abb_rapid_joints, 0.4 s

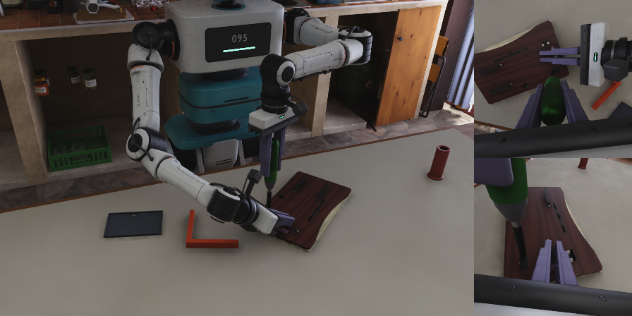R joints 44 17 -39 58 -88 85 -87, 500 -17 32, -21 79 -57, 97 26 0, 8. L joints 95 3 -90 78 -86 91 95, 455 -50 175, 0 0 -100, 34 -94 0, 32. Torso joints 337. Base. Camera 1269 -531 774, -77 37 -52, 42 91 2
T_ROB_R: MoveAbsJ [44.5,16.6,-38.8,57.9,-87.9,84.7,-87.1], vmax, fine, tool0;
T_ROB_R: g_MoveTo 8.2;
T_ROB_L: MoveAbsJ [94.7,2.5,-90.2,77.8,-85.5,91.1,95.4], vmax, fine, tool0;
T_ROB_L: g_MoveTo 32.3;
Set_torso [337.0];
Set_base [0.0,0.0,0.0];

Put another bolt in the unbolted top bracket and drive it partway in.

T_ROB_R: MoveAbsJ [44.4,16.6,-38.9,57.8,-88.2,84.7,-87.1], vmax, fine, tool0;
T_ROB_R: g_MoveTo 9.1;
T_ROB_L: MoveAbsJ [94.5,2.5,-90.3,77.8,-85.7,90.9,95.5], vmax, fine, tool0;
T_ROB_L: g_MoveTo 0.3;
Set_base [0.0,0.1,0.0];
